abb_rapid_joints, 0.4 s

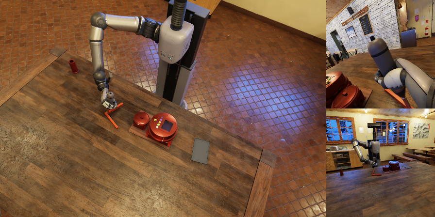R joints 119 44 12 103 81 -43 -92, 507 -109 151, -3 91 -41, 100 6 6, 0, tips 13 38 102, 17 46 104, 3 46 103, -10 45 101. Torso joints 758. Base. Camera 973 336 1168, -50 -17 -85, -48 87 10
MoveAbsJ [119.5,43.7,11.9,102.8,80.7,-42.9,-92.4], vmax, fine, tool0;
g_MoveTo 0.0;
Set_thumb [13.1,38.5,102.0];
Set_index [17.2,46.4,104.0];
Set_middle [3.1,46.2,103.4];
Set_ring [-10.4,44.9,101.2];
Set_torso [758.3];
Set_base [0.0,0.0,0.0];

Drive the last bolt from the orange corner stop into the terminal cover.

MoveAbsJ [116.6,51.7,16.9,106.1,96.2,-41.6,-99.9], vmax, fine, tool0;
Set_thumb [16.4,44.4,100.1];
Set_index [17.1,40.0,101.6];
Set_middle [3.3,45.7,103.6];
